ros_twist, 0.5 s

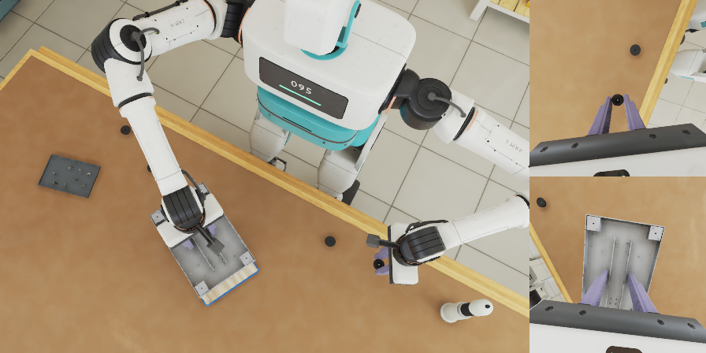R 491 -67 159, 0 -1 -100, 89 -45 0, 48. L 320 340 68, 4 -9 -100, -90 -45 0, 28. Base. Camera 624 176 1220, -30 -16 -94, -49 87 0

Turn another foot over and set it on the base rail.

right_twist: {linear: {x: 0.000, y: 0.005, z: 0.024}, angular: {x: 0.05, y: -0.03, z: 0.02}}
right_gripper: {position: 0.048}
left_twist: {linear: {x: 0.044, y: -0.118, z: 0.193}, angular: {x: -0.38, y: -0.16, z: -0.24}}
left_gripper: {position: 0.025}
cmd_vel: {linear: {x: 0.000, y: 0.000}, angular: {z: 0.000}}
